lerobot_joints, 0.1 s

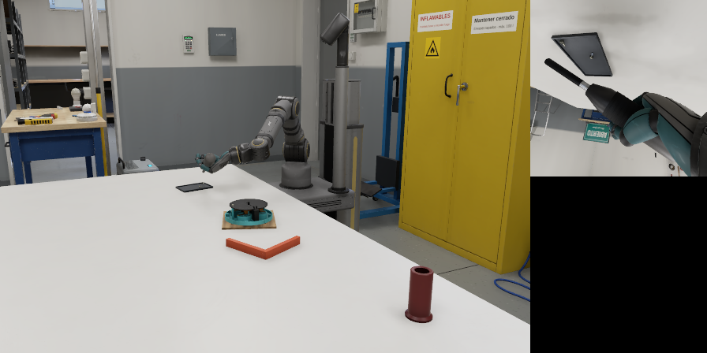R joints -51 34 -5 85 -88 61 -31, 566 250 125, 74 -60 32, 56 28 -78, 0, tips 14 38 101, 17 43 103, 4 32 101. Torso joints 311. Base. Camera 992 1836 448, -38 -89 -23, -92 39 -1
{"j1.pos": -51.2, "j2.pos": 33.6, "j3.pos": -5.2, "j4.pos": 84.7, "j5.pos": -87.8, "j6.pos": 61.2, "j7.pos": -30.9, "grip.pos": 0, "thumb_x.pos": 13.5, "thumb_y.pos": 38.0, "thumb_z.pos": 101.0, "index_x.pos": 17.3, "index_y.pos": 42.8, "index_z.pos": 102.6, "middle_x.pos": 4.2, "middle_y.pos": 32.3, "middle_z.pos": 100.6, "t1.pos": 310.6, "forward.pos": 0.0, "left.pos": 0.0, "turn_left.pos": 0.0}

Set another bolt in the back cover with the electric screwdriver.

{"j1.pos": -50.5, "j2.pos": 31.1, "j3.pos": -4.9, "j4.pos": 84.9, "j5.pos": -86.6, "j6.pos": 60.2, "j7.pos": -31.4, "grip.pos": 0, "thumb_x.pos": 19.4, "thumb_y.pos": 66.0, "thumb_z.pos": 83.8, "index_x.pos": 16.3, "index_y.pos": 17.9, "index_z.pos": 86.5, "middle_x.pos": 4.2, "middle_y.pos": 31.5, "middle_z.pos": 99.8, "t1.pos": 310.8, "forward.pos": 0.0, "left.pos": 0.0, "turn_left.pos": 0.0}
